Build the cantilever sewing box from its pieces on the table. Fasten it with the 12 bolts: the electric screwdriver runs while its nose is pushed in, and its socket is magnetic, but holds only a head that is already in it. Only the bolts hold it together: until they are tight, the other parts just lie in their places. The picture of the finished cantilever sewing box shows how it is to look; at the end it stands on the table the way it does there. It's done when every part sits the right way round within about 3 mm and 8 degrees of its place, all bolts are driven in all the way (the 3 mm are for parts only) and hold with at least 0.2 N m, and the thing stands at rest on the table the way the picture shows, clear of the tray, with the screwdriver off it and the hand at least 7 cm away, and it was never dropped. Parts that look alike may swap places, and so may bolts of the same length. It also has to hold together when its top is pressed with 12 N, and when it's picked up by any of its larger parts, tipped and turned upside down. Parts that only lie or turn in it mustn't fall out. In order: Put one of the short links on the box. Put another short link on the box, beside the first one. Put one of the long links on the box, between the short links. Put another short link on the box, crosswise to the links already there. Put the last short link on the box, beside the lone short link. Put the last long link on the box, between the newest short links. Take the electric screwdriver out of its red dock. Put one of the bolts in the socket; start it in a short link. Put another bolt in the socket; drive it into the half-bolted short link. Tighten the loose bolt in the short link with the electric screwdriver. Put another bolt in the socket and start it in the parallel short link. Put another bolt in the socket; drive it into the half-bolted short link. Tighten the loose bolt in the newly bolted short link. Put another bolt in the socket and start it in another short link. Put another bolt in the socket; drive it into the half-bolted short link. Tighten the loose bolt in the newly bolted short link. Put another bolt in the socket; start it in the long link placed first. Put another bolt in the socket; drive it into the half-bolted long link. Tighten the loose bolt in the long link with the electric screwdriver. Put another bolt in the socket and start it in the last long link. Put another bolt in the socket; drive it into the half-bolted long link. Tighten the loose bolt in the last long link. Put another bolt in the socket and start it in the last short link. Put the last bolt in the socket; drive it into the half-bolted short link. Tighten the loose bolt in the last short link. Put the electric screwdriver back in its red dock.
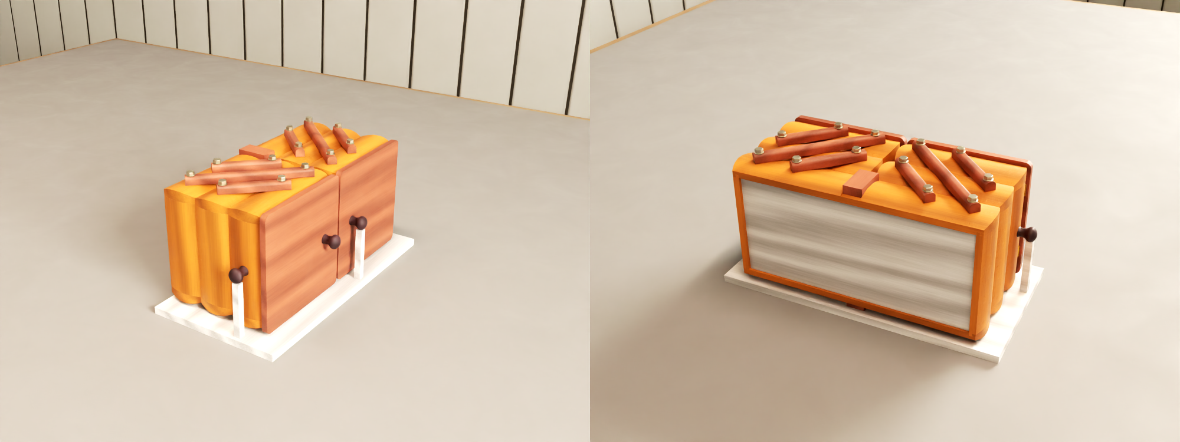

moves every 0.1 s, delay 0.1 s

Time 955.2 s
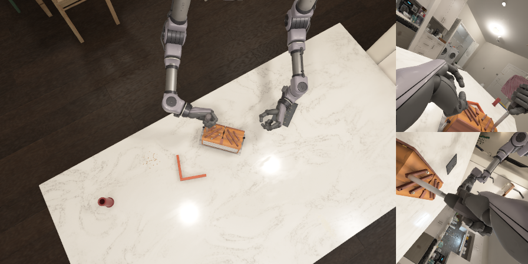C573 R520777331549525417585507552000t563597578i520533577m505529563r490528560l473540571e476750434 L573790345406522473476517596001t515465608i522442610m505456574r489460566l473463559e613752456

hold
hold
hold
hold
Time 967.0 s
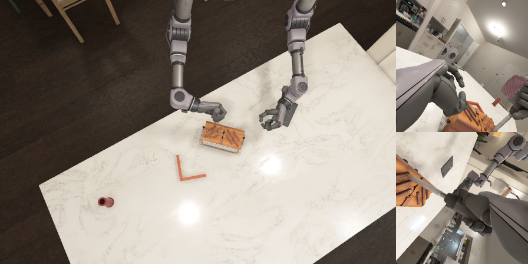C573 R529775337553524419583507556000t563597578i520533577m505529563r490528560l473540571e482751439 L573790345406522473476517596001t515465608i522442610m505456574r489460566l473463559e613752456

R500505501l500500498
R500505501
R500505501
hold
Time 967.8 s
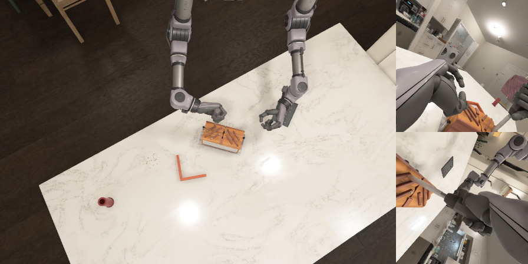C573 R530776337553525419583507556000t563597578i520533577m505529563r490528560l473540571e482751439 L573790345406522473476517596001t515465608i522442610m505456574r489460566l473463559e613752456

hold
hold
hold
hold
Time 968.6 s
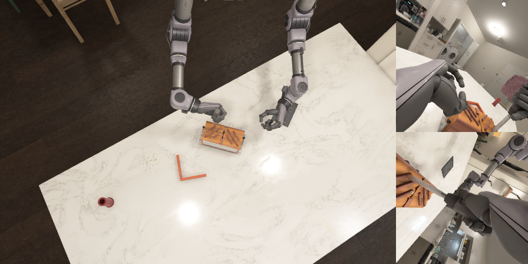C573 R529776337553525419583507556000t563597578i520533577m505529563r490528560l473540571e482751439 L573790345406522473476517596001t515465608i522442610m505456574r489460566l473463559e613752456

hold
R500504501
hold
R500504501
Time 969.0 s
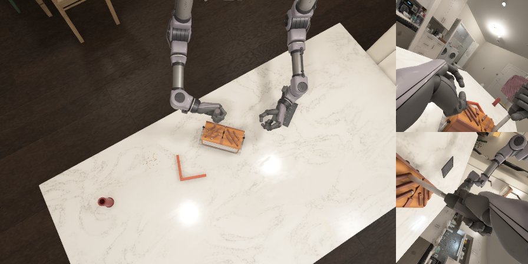C573 R530776337553525419583507556000t563597578i520533577m505529563r490528560l473540571e482751439 L573790345406522473476517596001t515465608i522442610m505456574r489460566l473463559e613752456

hold
R500504501
hold
hold
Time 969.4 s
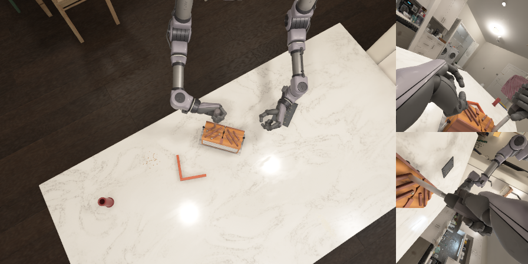C573 R530777337553525419583507556000t563597578i520533577m505529563r490528560l473540571e482751439 L573790345406522473476517596001t515465608i522442610m505456574r489460566l473463559e613752456

hold
hold
hold
hold
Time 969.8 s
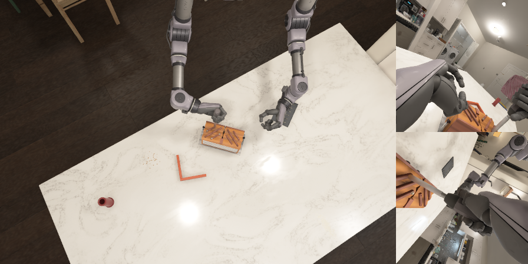C573 R530777337553525419583507556000t563597578i520533577m505529563r490528560l473540571e482751439 L573790345406522473476517596001t515465608i522442610m505456574r489460566l473463559e613752456

hold
hold
hold
hold
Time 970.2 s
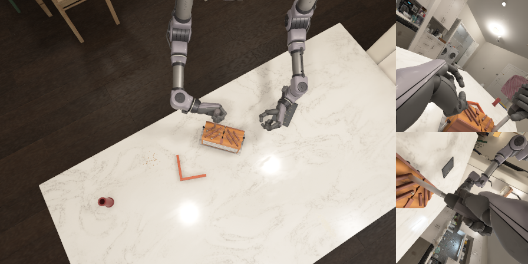C573 R530777337553525419583507556000t563597578i520533577m505529563r490528560l473540571e482751439 L573790345406522473476517596001t515465608i522442610m505456574r489460566l473463559e613752456

hold
hold
hold
hold
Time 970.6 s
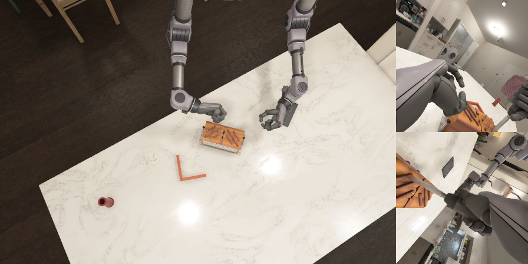C573 R530777337553525419583507556000t563597578i520533577m505529563r490528560l473540571e482751439 L573790345406522473476517596001t515465608i522442610m505456574r489460566l473463559e613752456

hold
hold
hold
hold
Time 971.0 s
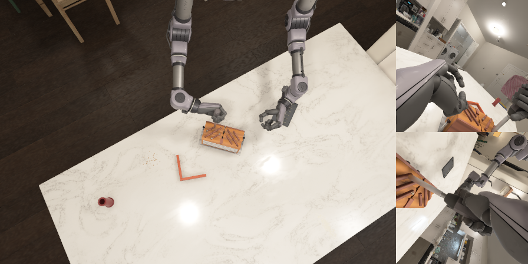C573 R530777337553525419583507556000t563597578i520533577m505529563r490528560l473540571e482751439 L573790345406522473476517596001t515465608i522442610m505456574r489460566l473463559e613752456

hold
hold
hold
hold
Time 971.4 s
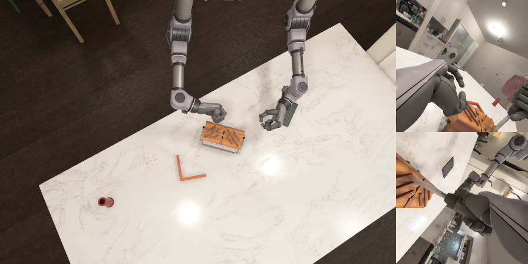C573 R530777337553525419583507556000t563597578i520533577m505529563r490528560l473540571e482751439 L573790345406522473476517596001t515465608i522442610m505456574r489460566l473463559e613752456

hold
hold
hold
hold
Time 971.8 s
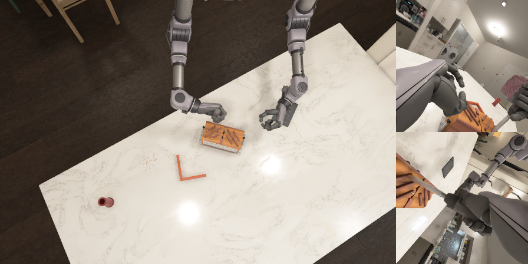C573 R530777337553525419583507556000t563597578i520533577m505529563r490528560l473540571e482751439 L573790345406522473476517596001t515465608i522442610m505456574r489460566l473463559e613752456

hold
hold
hold
hold
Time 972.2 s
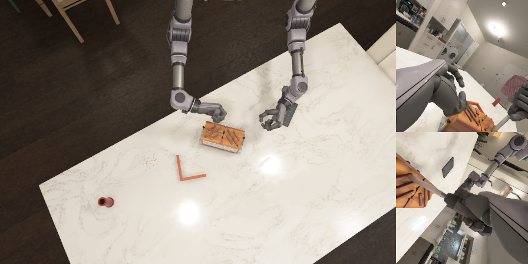C573 R530777337553525419583507556000t563597578i520533577m505529563r490528560l473540571e482751439 L573790345406522473476517596001t515465608i522442610m505456574r489460566l473463559e613752456

hold
hold
hold
hold
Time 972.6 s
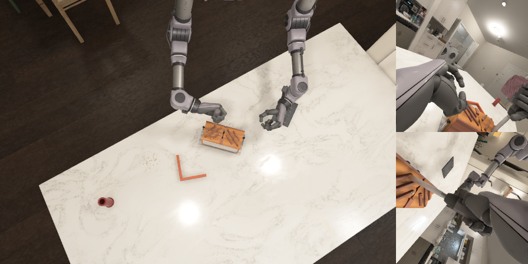C573 R530777337553525419583507556000t563597578i520533577m505529563r490528560l473540571e482751439 L573790345406522473476517596001t515465608i522442610m505456574r489460566l473463559e613752456

hold
hold
hold
hold
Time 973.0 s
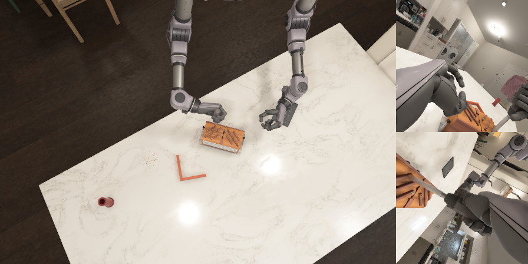C573 R530777337553525419583507556000t563597578i520533577m505529563r490528560l473540571e482751439 L573790345406522473476517596001t515465608i522442610m505456574r489460566l473463559e613752456

hold
hold
hold
hold
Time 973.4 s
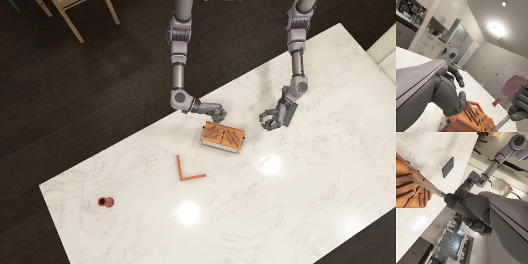C573 R530777337553525419583507556000t563597578i520533577m505529563r490528560l473540571e482751439 L573790345406522473476517596001t515465608i522442610m505456574r489460566l473463559e613752456

hold
hold
hold
hold
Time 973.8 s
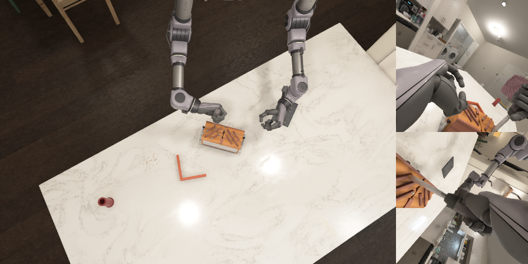C573 R530777337553525419583507556000t563597578i520533577m505529563r490528560l473540571e482751439 L573790345406522473476517596001t515465608i522442610m505456574r489460566l473463559e613752456

hold
hold
hold
hold
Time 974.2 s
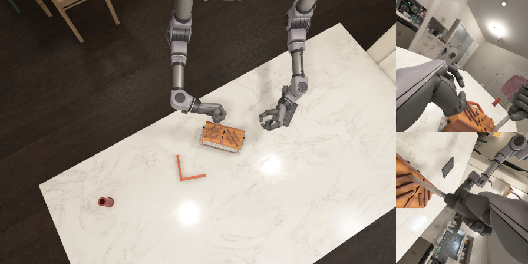C573 R530777337553525419583507556000t563597578i520533577m505529563r490528560l473540571e482751439 L573790345406522473476517596001t515465608i522442610m505456574r489460566l473463559e613752456

hold
hold
hold
hold
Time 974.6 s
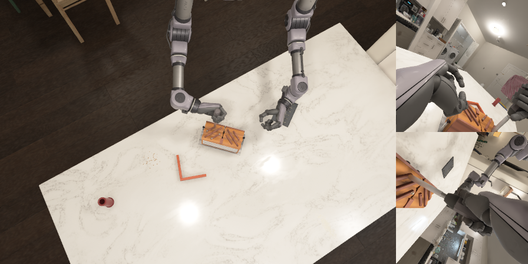C573 R530777337553525419583507556000t563597578i520533577m505529563r490528560l473540571e482751439 L573790345406522473476517596001t515465608i522442610m505456574r489460566l473463559e613752456

hold
hold
hold
hold
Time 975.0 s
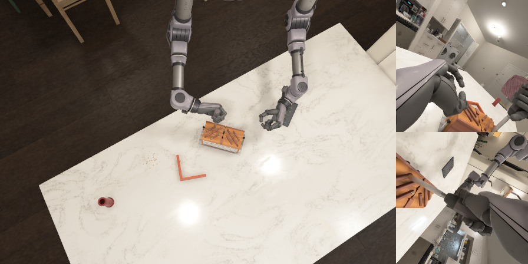C573 R530777337553525419583507556000t563597578i520533577m505529563r490528560l473540571e482751439 L573790345406522473476517596001t515465608i522442610m505456574r489460566l473463559e613752456

hold
hold
R500503501499499500500
R501503502499497500500
